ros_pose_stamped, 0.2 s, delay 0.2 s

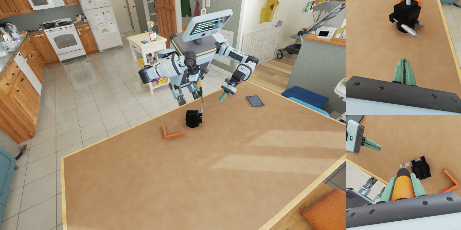R 484 -249 1051, 1 26 -97, 63 -75 -20, 36. L 489 -49 872, -1 -70 -71, -99 12 -10, 3. Base. Camera 1274 -815 1617, -71 32 -63, 48 87 -11
right_pose: {position: {x: 0.4845, y: -0.2494, z: 1.0514}, orientation: {x: -0.934, y: -0.333, z: -0.048, w: 0.122}}
right_gripper: {position: 0.0361}
left_pose: {position: {x: 0.4886, y: -0.0491, z: 0.8724}, orientation: {x: 0.600, y: -0.703, z: 0.285, w: 0.253}}
left_gripper: {position: 0.0028}
base: {forward: 0.0000, left: 0.0000, turn_left: 0.000}

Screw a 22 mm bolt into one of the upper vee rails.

right_pose: {position: {x: 0.4843, y: -0.2494, z: 1.0528}, orientation: {x: -0.934, y: -0.333, z: -0.048, w: 0.123}}
right_gripper: {position: 0.0002}
left_pose: {position: {x: 0.4809, y: -0.1503, z: 0.8861}, orientation: {x: 0.594, y: -0.637, z: 0.354, w: 0.340}}
left_gripper: {position: 0.0002}
base: {forward: 0.0000, left: 0.0001, turn_left: 0.000}
